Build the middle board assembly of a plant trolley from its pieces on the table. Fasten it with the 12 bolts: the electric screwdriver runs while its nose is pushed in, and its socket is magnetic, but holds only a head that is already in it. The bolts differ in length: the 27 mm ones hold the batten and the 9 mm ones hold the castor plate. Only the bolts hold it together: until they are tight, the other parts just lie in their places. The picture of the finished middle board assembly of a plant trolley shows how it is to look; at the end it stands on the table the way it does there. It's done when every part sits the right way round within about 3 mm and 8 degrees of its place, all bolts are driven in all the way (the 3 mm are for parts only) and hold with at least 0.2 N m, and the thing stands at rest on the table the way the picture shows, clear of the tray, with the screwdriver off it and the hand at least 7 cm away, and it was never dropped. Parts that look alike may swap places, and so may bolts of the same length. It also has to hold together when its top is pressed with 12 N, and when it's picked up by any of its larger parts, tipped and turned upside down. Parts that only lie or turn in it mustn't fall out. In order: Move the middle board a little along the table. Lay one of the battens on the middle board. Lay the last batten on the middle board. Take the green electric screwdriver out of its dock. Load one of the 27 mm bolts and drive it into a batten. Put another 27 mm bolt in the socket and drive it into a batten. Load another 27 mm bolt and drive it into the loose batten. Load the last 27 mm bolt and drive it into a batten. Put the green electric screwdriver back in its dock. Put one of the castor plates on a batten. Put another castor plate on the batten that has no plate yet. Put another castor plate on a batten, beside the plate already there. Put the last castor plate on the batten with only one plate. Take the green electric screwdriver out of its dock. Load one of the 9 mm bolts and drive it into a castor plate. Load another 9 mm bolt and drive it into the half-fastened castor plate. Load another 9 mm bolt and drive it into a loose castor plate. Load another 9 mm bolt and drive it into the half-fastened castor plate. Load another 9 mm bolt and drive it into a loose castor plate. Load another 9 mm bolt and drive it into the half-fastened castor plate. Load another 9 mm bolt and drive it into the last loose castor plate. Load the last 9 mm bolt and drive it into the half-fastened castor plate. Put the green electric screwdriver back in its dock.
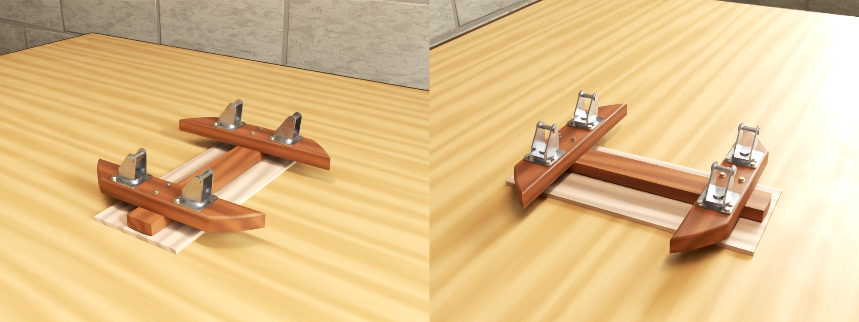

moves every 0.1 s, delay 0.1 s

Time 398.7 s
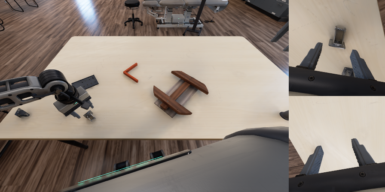C555 R638560355500600500501500600060e616524289 L428618308495600504435500424060e381545257 E485555

L499518501
L500517501
L500513500
L500508500
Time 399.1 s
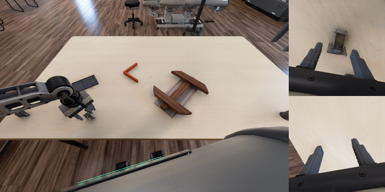C555 R638560355500600500501500600060e616524289 L428624308495600504434500424060e382547258 E485555

L499504500
L499502500500500500460
L499501500500500500460
L500501500500500500460
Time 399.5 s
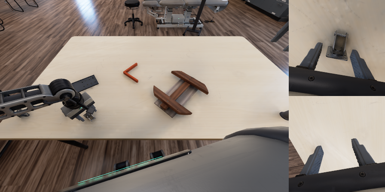C555 R638560355500600500501500600060e616524289 L428627308495600504434500425038e382549258 E485555

L500501500500500500490
L500501500500500500490
L500501500500500500490
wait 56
R497500500500499501486 L500499500
R492501499499498502500 L500495500
R483502498499497503500 L500488500
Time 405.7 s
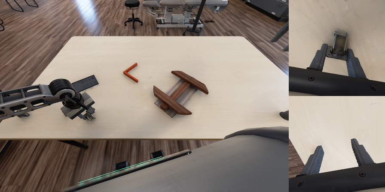C555 R637560355499600500500500600047e616524289 L428626308495600504434500425039e382549258 E485555

R471503497498495505500 L500479500
R461503497498492507500 L504473502501498498500
R453504496497490509500 L511471504501493496500
R448505495497490510500 L520471506502488494500
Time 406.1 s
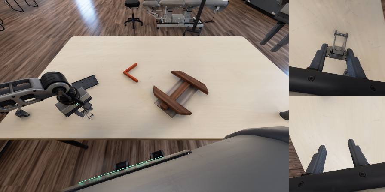C555 R621562354489599495488503599046e618525287 L430615309498600505438503422039e381544257 E485555

R446505496497490510500 L528475509503482491500
R446505495497489510500 L536479512504477488500
R446505495496489510500 L541482514504474486500
R447504495496489510500 L544483514504473485500
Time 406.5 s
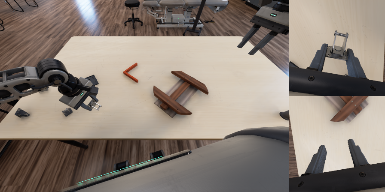C555 R598564351477597488472505596046e617527288 L445606314512599512468515407039e383545261 E485555

R446504495497489511500e495498508 L544482515505472485500
R447505494497489511500 L544482515505472485500
R447505494497490510500 L544482516505472485500
R448505495497490510500 L543482516505471485500
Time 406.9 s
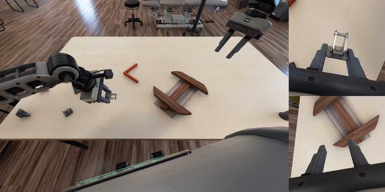C554 R575563349466591479457505590046e615523292 L464595320525593526512524404039e390545267 E485555

R448503495497489510500 L542481516505471485500
R448503495497489510500 L541482516505472485500e522510520
R447504495497489510500e484501519 L540482517505472485500
R447504495497489510500 L538482516505473485500
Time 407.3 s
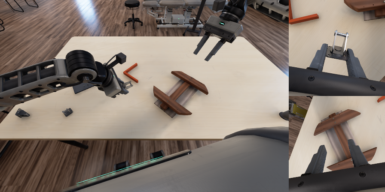C555 R552568347457585468442501581046e609528300 L482591328530584545556523420039e399553276 E485555

R448504494497490510500 L534483513504476487500
R449505494496490510500 L526487510503481490500
R449504494496490510500 L518491508502486493500
R448504494497490510500e473506521 L510495505501492495500
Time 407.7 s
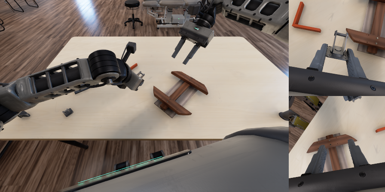C554 R533566344452577458431497573046e602526307 L493582332528578556578516439039e409553281 E485555

R449504494497489510500 L504497501501497498500
R452502495497490510500 L500499500
R458502495498491509500 L500500500500500500500
R467502496498493507500
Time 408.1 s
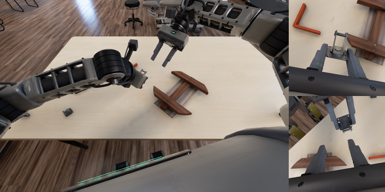C554 R512567341449567446422490561046e589530316 L495580333527577558581514444039e412554282 E485555

R477502498499496504500
R486501499499498502500
R494500499500499501500
hold
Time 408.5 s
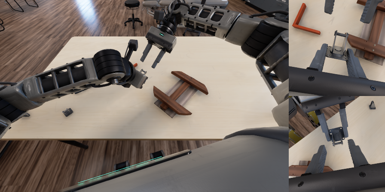C554 R503568341449564442419486557046e581532320 L495580333527577558581514444039e412554282 E485555

hold
hold
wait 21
R499501499
R498503498
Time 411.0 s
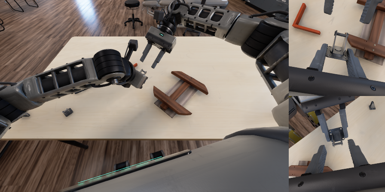C554 R503568340449564442419486557046e581532320 L495580333527577558581514444039e412554282 E485555

R496506496
R494509493e501501500
R492511490500500501500 Le499500501
R491511489
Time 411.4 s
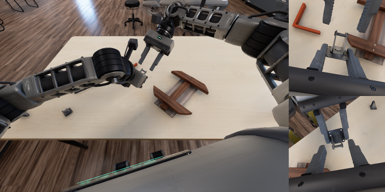C555 R499575338449564442419486556046e580536320 L494584333527577558581514444039e411557283 E485555

R491510489
R492511491499500500500
R494508494
R496505496
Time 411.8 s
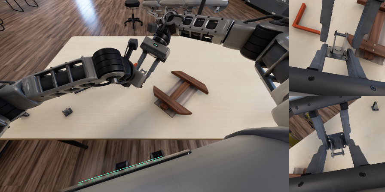C555 R496579334448563442419486557046e580538320 L495584333527577558581514444039e411557283 E485555

R498502497
R499501498500500500460
R499501500500500500460
R500501500500500500468
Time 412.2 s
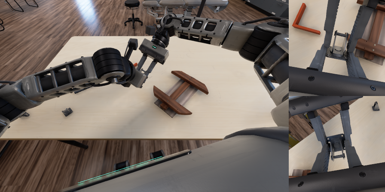C555 R495580333448563442419486557025e580539320 L494584333527577558581514444039e411557283 E485555

hold
hold
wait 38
L500500500500500500522
hold
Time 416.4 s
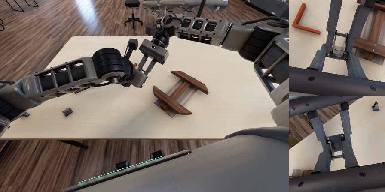C555 R495580333448563442419486557025e580539320 L495584333527577558581514444039e411557283 E485555

hold
hold
L500500499
L499498498
L498495496
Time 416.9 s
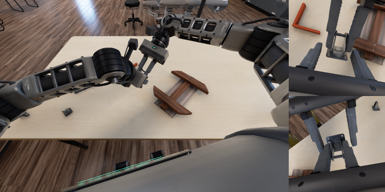C555 R495580333448563442419486557025e580539320 L494583333527577558581514444061e411557283 E485555

R499500500 L496490492
L493485488
R500500500 L487482485498500501500
R501501500501499500500 L481483482495500503500
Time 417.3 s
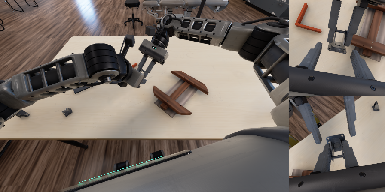C555 R495580333448563442419486557025e579539320 L491577328527577557581514444061e408554282 E485555

R504503499504495500500 L472488481490500505500
R508505499507491500500 L463493482486500506500
R512508499511486499500 L456497483483500508500
R516512500515481499500 L452500483480500509500
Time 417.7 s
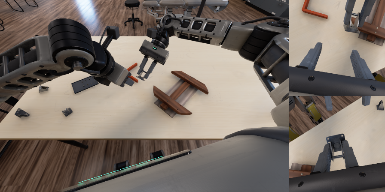C555 R498583333456569443412481544025e579538320 L476574320519589542580511441061e400548278 E485555

R518514500517477499500 L450501483479500510500
R520514501519475498500 L449501483479500510500e480483485
R520514501520475498500 L453500484481500509500e481476486
R520514501520475499500 L459499485483500508500e483472487
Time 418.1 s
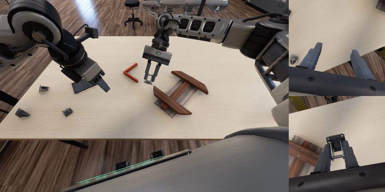C555 R507589333477585452403476504025e580536320 L455574313506599514579504439061e391541272 E485555

R521515501519475499500 L470499489487500506500e488478490
R520514503519475498500 L480499493492500504500
R520514503519475498500 L489500496495500502500e497493497
R519513503519475499500
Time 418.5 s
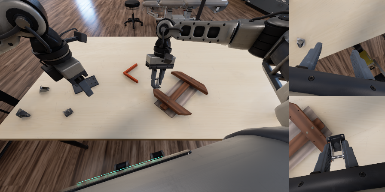C554 R515592334492595470408481466025e583531319 L446571309500600501579500439061e388532269 E485555

R517514502518477499500
R515515502516479499500
R512519502512484499500
R508522502508490499500
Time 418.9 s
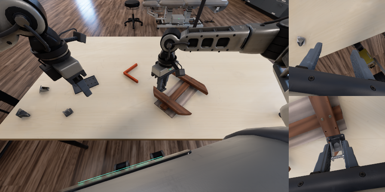C554 R522598335499600494425495435025e589531316 L446571309500600500579500439061e388531269 E485555

R505523501504495499500
R502521500502498500500
R500517500
R500511500
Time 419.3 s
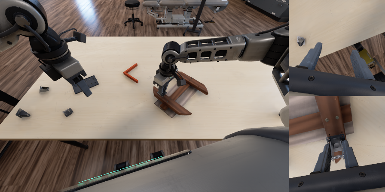C554 R524608335500600500429500429025e591535315 L446571309500600500579500439061e388531269 E485555

R499505500
hold
R500500500
hold
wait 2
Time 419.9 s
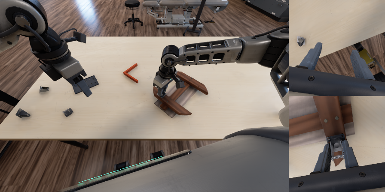C554 R524610335500600500429500429025e590536315 L446571309500600500579500439061e388531269 E485555

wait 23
R500501500
R500502499
R500503499
R500504499
hold
